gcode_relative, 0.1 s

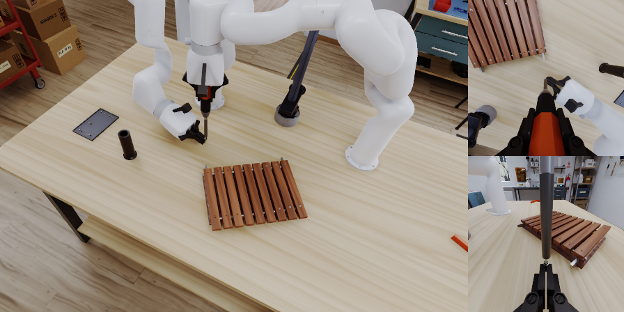R 325 -231 75, 10 95 -28, 99 -11 0, 2. L 328 -206 291, -1 0 -100, 40 -92 0, 30. Camera 958 134 887, -59 -21 -78, -42 90 8

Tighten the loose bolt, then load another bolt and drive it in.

T1 G91 G1 X0.0 Y0.0 Z0.0 A0.0 B0.0 C0.0 S0.0
T2 G91 G1 X-0.3 Y-0.6 Z-2.3 A0.0 B0.0 C0.0 S0.0
